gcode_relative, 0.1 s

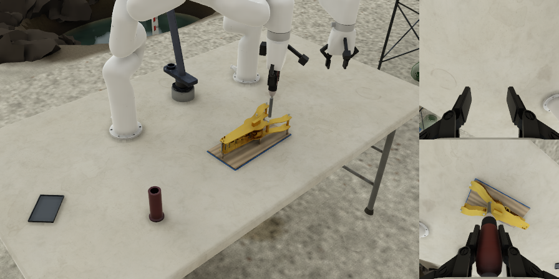R 453 51 272, 0 1 -100, 50 -87 -1, 31. L 442 452 191, 0 0 -100, -64 -77 0, 60. Camera 1324 -1012 1020, -60 53 -60, 65 76 2

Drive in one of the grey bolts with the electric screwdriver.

T1 G91 G1 X0.0 Y-0.8 Z-2.6 A-0.4 B0.0 C0.0 S0.0
